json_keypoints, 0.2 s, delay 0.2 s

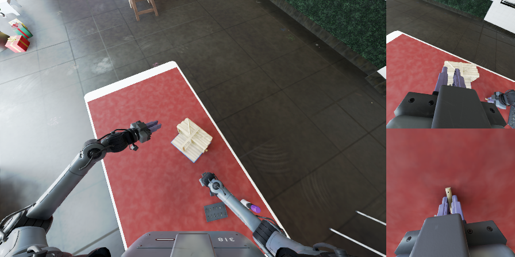R 209 -94 12, 0 -1 -100, 47 -88 0, 11. L 481 189 422, 60 -60 -53, -71 -71 0, 17. Base. Head 0 69. Camera 216 0 1048, 36 0 -93, 0 -100 0
{"right": {"points": [209.3, -93.1, 132.2, 202.2, -80.2, 12.1, 216.6, -107.3, 12.3]}, "left": {"points": [408.9, 261.5, 485.5, 467.5, 176.3, 422.0, 493.8, 202.5, 421.8]}, "base": [0.0, 0.0, 0.000], "head": [-0.001, 1.200]}

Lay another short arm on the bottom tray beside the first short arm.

{"right": {"points": [218.6, -92.9, 162.5, 211.4, -81.8, 42.4, 226.1, -105.0, 42.6]}, "head": [0.001, 1.199]}
